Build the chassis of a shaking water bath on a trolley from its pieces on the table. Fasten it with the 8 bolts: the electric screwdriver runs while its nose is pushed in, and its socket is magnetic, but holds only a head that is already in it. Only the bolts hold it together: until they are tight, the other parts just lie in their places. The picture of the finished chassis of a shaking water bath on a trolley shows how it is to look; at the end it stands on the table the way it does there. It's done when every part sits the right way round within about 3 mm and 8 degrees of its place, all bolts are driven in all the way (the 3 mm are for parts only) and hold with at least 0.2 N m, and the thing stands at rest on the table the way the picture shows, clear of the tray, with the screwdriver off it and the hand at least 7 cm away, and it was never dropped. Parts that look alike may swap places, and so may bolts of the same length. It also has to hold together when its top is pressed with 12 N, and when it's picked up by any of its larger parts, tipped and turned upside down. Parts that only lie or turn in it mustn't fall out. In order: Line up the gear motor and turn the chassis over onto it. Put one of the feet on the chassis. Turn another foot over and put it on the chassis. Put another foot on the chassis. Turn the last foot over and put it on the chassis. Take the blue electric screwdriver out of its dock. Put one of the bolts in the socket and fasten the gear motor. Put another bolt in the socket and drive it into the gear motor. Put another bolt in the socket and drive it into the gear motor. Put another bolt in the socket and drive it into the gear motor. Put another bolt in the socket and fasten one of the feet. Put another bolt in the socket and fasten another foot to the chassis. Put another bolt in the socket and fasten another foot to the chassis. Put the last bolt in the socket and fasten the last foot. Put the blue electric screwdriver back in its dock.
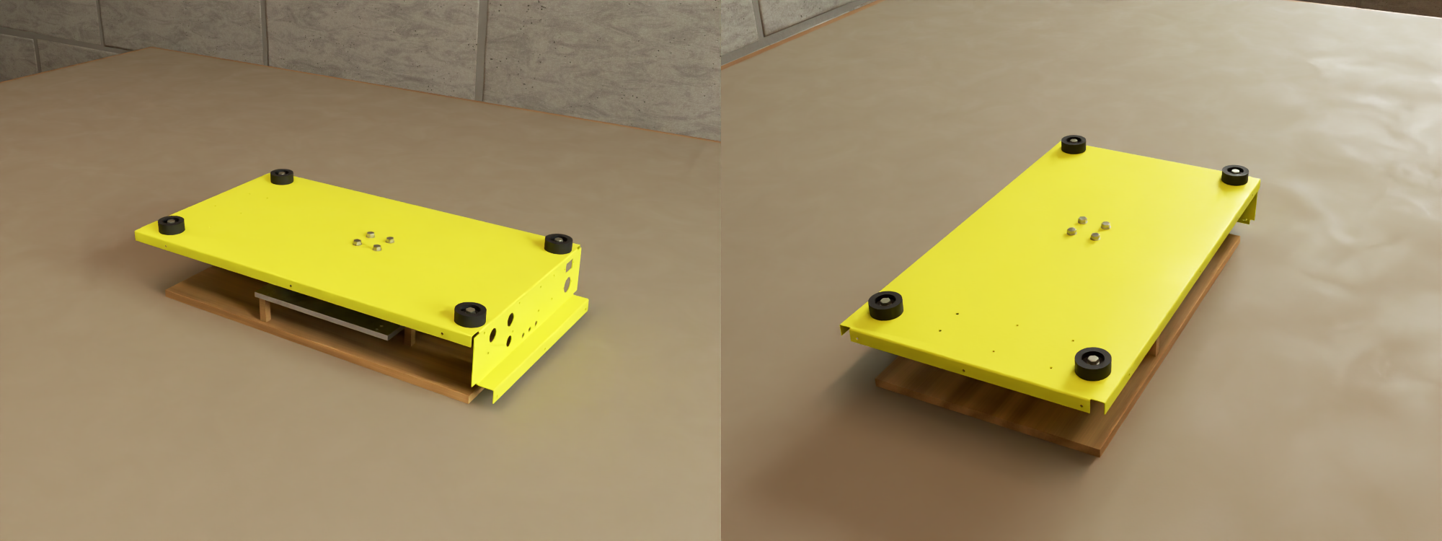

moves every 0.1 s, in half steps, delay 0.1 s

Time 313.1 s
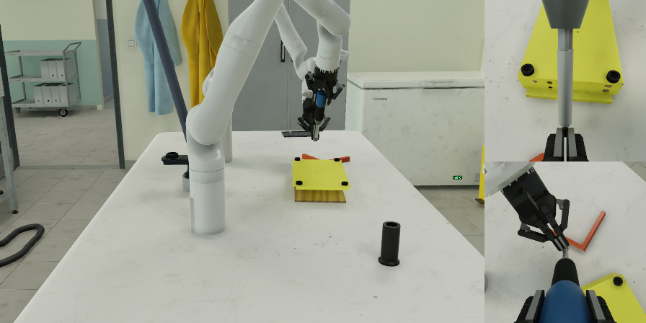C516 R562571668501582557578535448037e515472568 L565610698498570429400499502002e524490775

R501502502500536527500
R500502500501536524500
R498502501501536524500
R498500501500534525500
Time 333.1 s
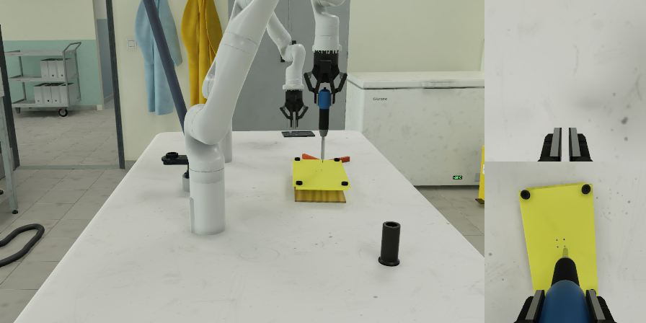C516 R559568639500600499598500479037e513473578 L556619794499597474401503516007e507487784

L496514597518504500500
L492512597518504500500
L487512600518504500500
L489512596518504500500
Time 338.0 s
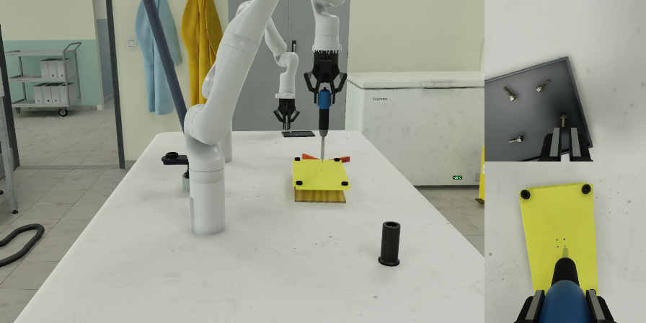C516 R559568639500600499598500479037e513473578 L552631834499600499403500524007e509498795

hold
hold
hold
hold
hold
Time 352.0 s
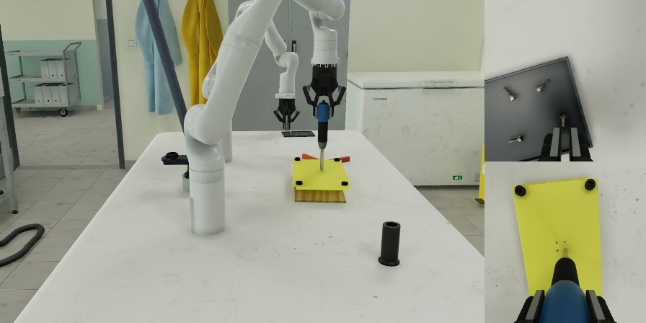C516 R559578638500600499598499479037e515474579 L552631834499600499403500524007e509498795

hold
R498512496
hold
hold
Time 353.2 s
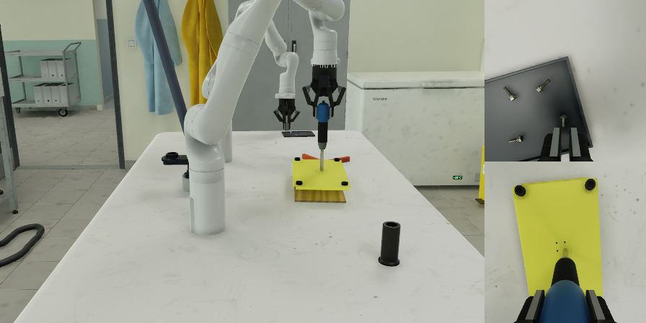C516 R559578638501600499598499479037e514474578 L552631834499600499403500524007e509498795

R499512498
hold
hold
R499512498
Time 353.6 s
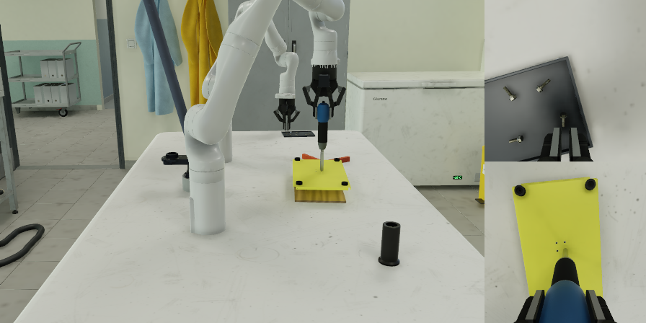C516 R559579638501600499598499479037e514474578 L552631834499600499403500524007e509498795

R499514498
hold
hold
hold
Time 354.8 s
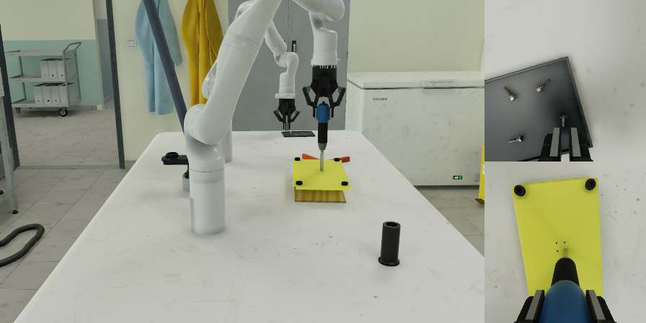C516 R559579638500600499598499479037e515474579 L552631834499600499403500524007e509498795

hold
hold
hold
hold
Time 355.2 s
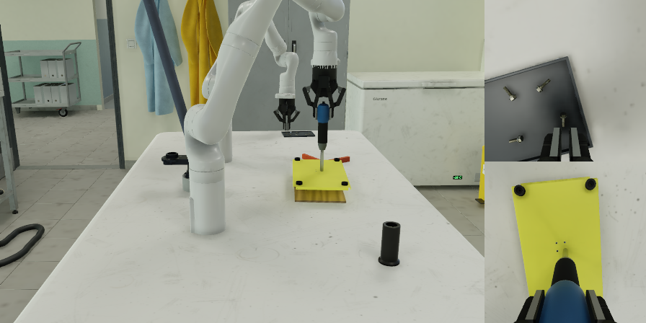C516 R559579638500600499598499479037e515474579 L552631834499600499403500524007e509498795

R499514498
hold
hold
hold
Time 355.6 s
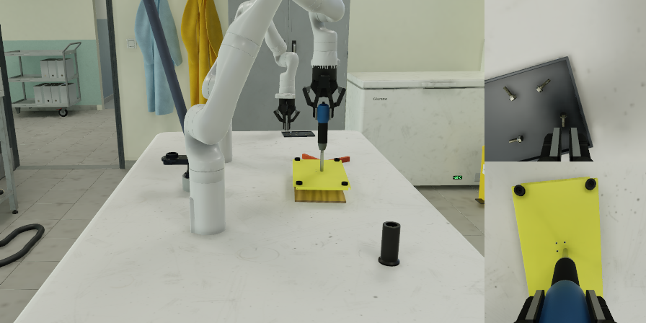C516 R559579638500600499598499479037e515474579 L552631834499600499403500524007e509498795

hold
hold
hold
hold
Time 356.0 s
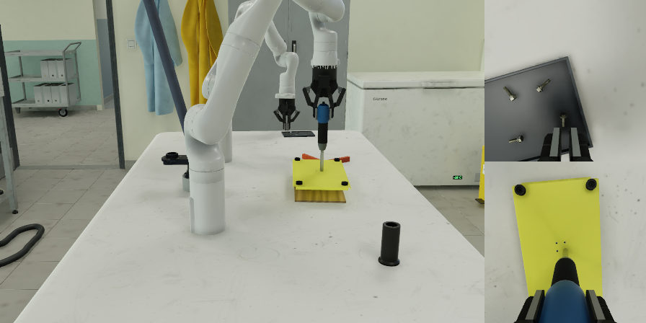C516 R559579638500600499598499479037e515474579 L552631834499600499403500524007e509498795

hold
hold
hold
R499512498
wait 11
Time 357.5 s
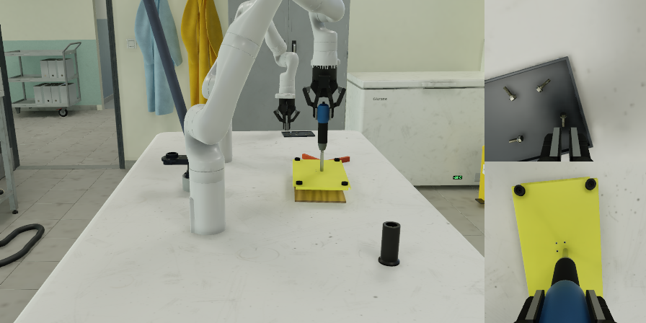C516 R559579638500600499598499479037e515474579 L552631834499600499403500524007e509498795

hold
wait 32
L500502500
L500506500
L500512500
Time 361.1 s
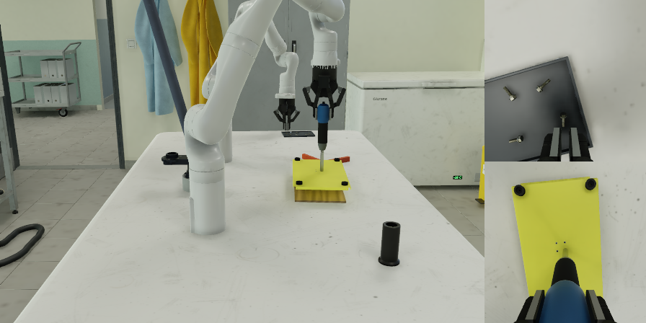C516 R559579638500600499598499479037e515474579 L552631834499600499403500524007e509498795

L500514500
L502512499
L501508497
L500504496
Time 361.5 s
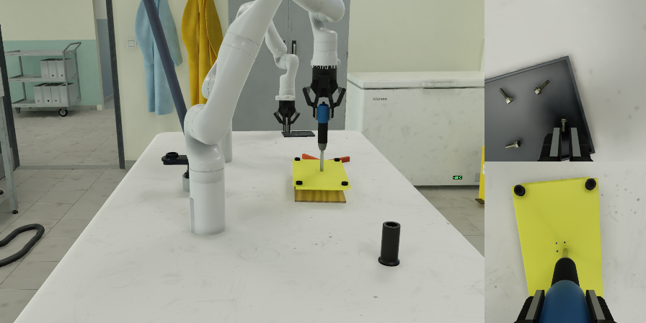C516 R559579638500600499598499479037e515474579 L553633834499600499403500524007e510500796

L499502494
L500502496
L500504496
hold
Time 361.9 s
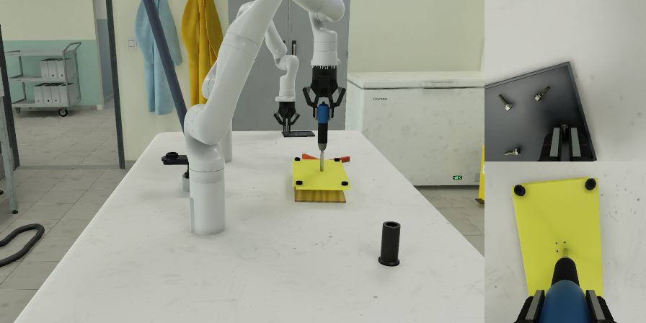C516 R559579638500600499598499479037e515474579 L552634833499600499403500524007e510499796

L499504498
hold
L500504500500500500493
hold
hold
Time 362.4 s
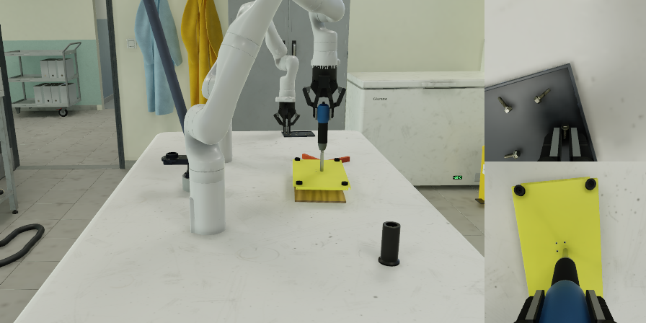C516 R559579638500600499598499479037e515474579 L552634833499600499403499524006e510499796

hold
L499498498
L499496498
L499494498
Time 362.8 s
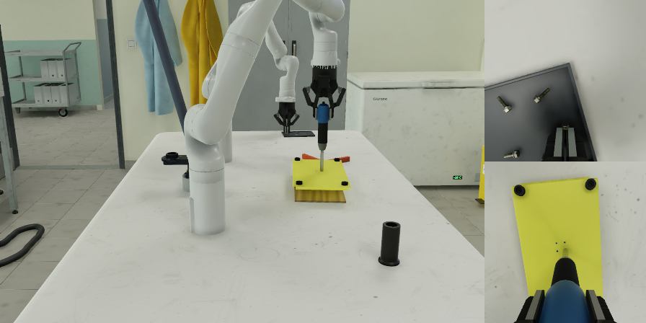C516 R559579638500600499598499479037e515474579 L552634833499600499403499524002e510499795

L501492497
L503480489498500501500
L505474470496498500500
L505474450491498500500
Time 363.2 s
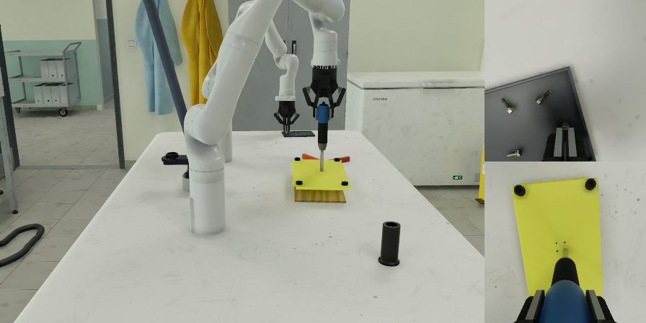C516 R559579638500600499598499479037e515474579 L553631831499600498403500524002e509497793

L504482430488496502500
L506484420487496500500e501480477
L508486417487496500500
L507488418485496501500
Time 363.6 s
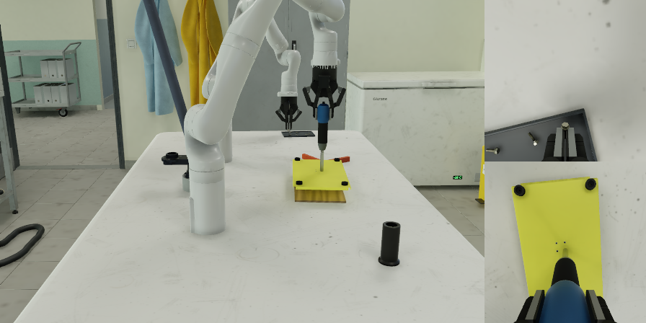C516 R559579638500600499598499479037e515474579 L554627816499599489402501521002e509492788

L510486416485496501500
L511488413485496501500
L512488410484496499500
L513488412484498499500
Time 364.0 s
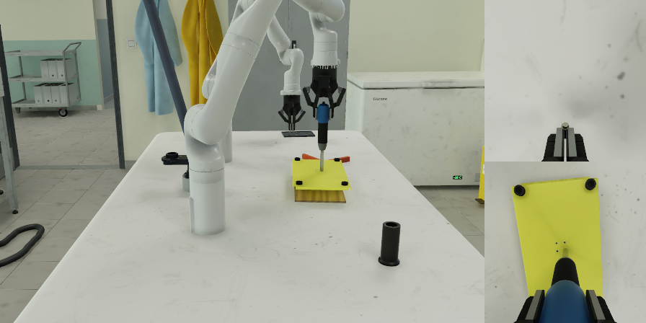C516 R559579638500600499598499479037e515474579 L556624797499598479402502518002e509489785

L512488410483496502500
L512488410483496502500
L507488410485496501500
L505486410485496501500
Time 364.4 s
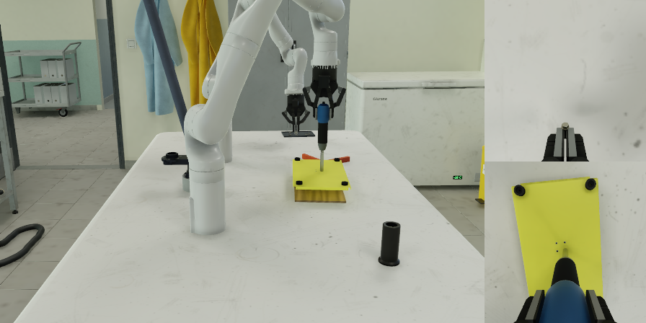C516 R559579638500600499598499479037e515474579 L558622778498595468401503514002e509487782

L505486410485496501500e505490484
L507486410485496501500
L509488409483496502500
L511490413483498502500
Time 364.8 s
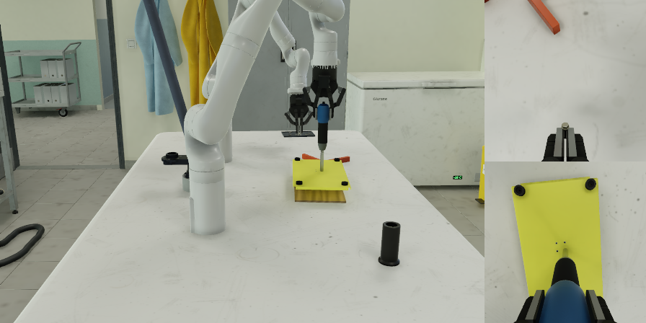C516 R559579638500600499598499479037e515474579 L559619758498591458401503511002e511485778

L512492415485496501500
L511490413485496501500
L507486415485496501500
L507486418485496501500
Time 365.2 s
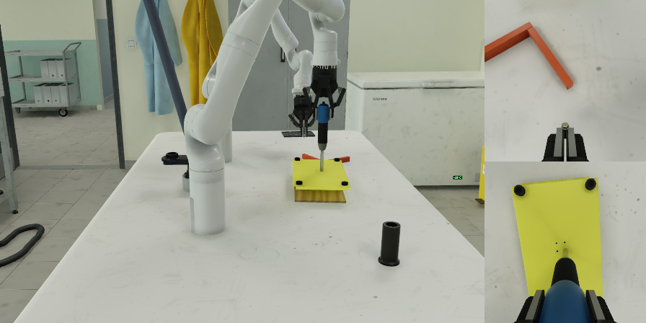C516 R559579638500600499598499479037e515474579 L561616739498585448400503508002e513486777

L506486416485496501500
L505486414485498501500
L506486413486498503500e521506493
L508484412484496504500
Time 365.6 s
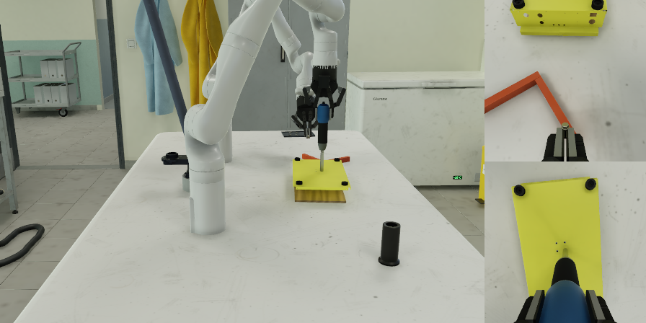C516 R559579638500600499598499479037e515474579 L563613721498579439400502506002e517487776

L508484412483496502500
L507484415485496501500
L508488428488496502500
L506492452491498500500
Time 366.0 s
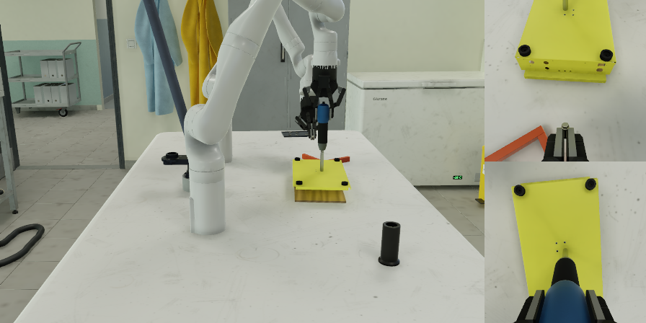C516 R559579638500600499598499479037e515474579 L564610702498572431400500503002e522489776

L507496474
L502498490497500499500
hold
L501500502
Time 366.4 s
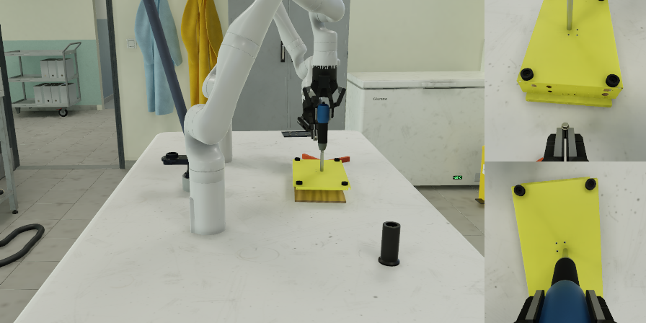C516 R559579638500600499598499479037e515474579 L565609697498570428400500503002e523490776

hold
hold
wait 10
R497510499
R497508499
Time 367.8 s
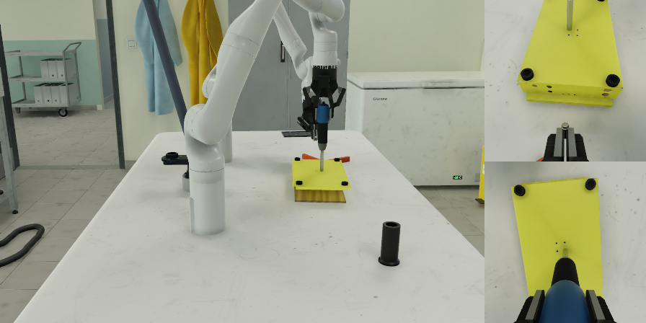C516 R559579638500600499598499479037e515474579 L565609697498570428400500503002e523490776

R498504501
R501496502
R501492502
R500488500
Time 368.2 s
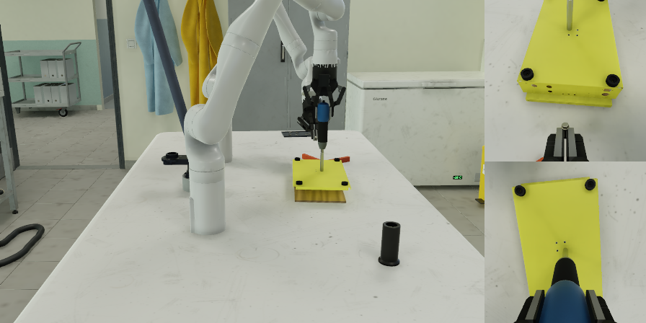C516 R559578639500600499598500479037e515474579 L565609697498570428400500503002e523490776

R500480500
R499470503
R503470505504500500500
R502472512512500501500
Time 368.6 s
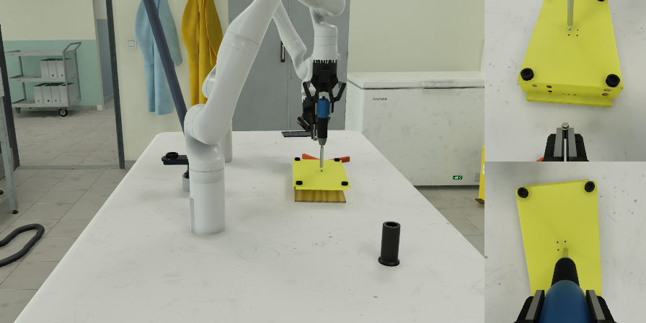C516 R559574639500600500598500479037e514473578 L565609697498570428400500503002e523490776

R505472522520500499500
R506474533527500500500
R505474540534500500500
R507476544538500500500
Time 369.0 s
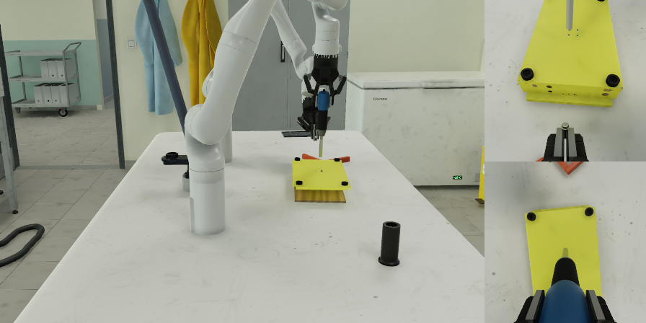C516 R560568646500598519598504480037e511471571 L565609697498570428400500503002e523490776

R508476545538500500500
R506476546538500500500
R504474543536500499500
R504480534529500499500
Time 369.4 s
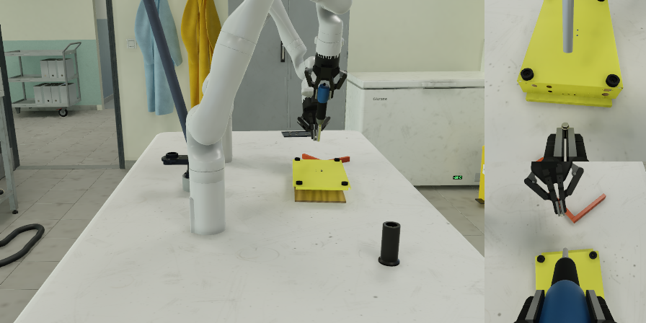C516 R561564656501589546598509482037e510470564 L565609697498570428400500503002e523490776

R506486524522500500500
R504494516514500502500
R501498511509500500500
hold
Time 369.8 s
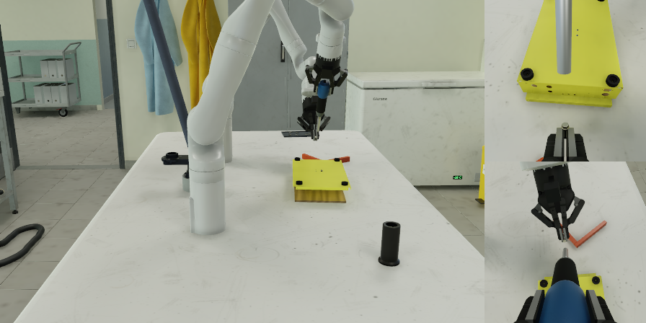C516 R562562660501583555598511483037e511470561 L565609697498570428400500503002e523490776

R501500502
hold
hold
hold
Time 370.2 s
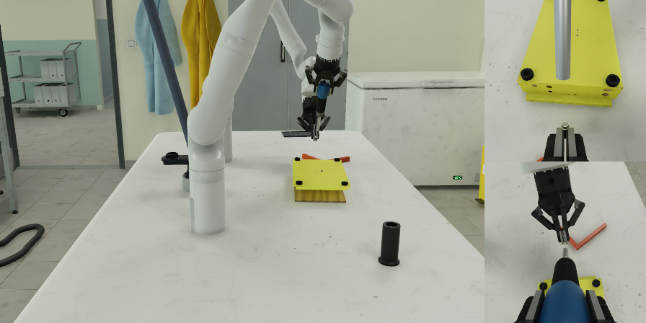C516 R562563660501583556598510483037e511470561 L565609697498570428400500503002e523490776

hold
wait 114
R498504505
R498510513
R498522522
